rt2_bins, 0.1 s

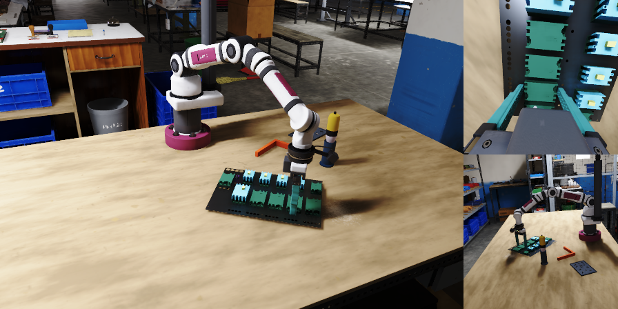R 516 141 20, 0 0 -100, -80 60 0, 72. Camera 1222 -380 621, -80 37 -47, 41 91 2

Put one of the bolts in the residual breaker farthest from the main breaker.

0 128 128 129 128 128 128 1
